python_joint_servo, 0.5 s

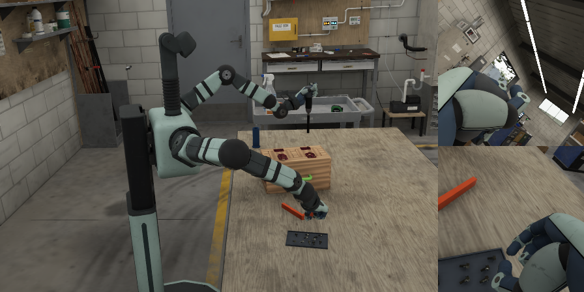R joints 142 69 6 101 13 -17 -64, 474 -363 92, -9 32 -94, 97 24 0, 2, tips 14 29 90, 15 51 91, 5 36 62, -8 34 56. L joints 129 1 14 82 10 67 82, 731 130 439, 76 -58 30, -52 -81 -27, 0, tips 32 -53 86, 16 -31 67, 4 -27 63, -7 -24 58. Torso joints 689. Base. Camera -135 -1635 892, 20 92 -34, 97 -23 -5
right.servo_j([2.485, 1.197, 0.110, 1.770, 0.220, -0.305, -1.116])
right.gripper.move(0.002)
right.move_thumb(0.014, 0.029, 0.090)
right.move_index(0.015, 0.051, 0.091)
right.move_middle(0.005, 0.036, 0.062)
right.move_ring(-0.008, 0.034, 0.056)
left.servo_j([2.247, 0.022, 0.253, 1.426, 0.180, 1.165, 1.438])
left.gripper.move(0.000)
left.move_thumb(0.032, -0.053, 0.086)
left.move_index(0.016, -0.031, 0.067)
left.move_middle(0.004, -0.027, 0.063)
left.move_ring(-0.007, -0.024, 0.058)
torso.move(0.689)
base.move(0.000, 0.000, 0.000)

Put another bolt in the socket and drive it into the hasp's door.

right.servo_j([2.375, 1.319, 0.107, 2.129, 0.204, 0.446, -0.831])
left.servo_j([2.247, 0.021, 0.252, 1.425, 0.180, 1.160, 1.437])
left.move_thumb(0.028, -0.063, 0.080)
left.move_index(0.016, -0.037, 0.043)
left.move_middle(0.005, -0.037, 0.040)
left.move_ring(-0.006, -0.037, 0.041)
torso.move(0.690)
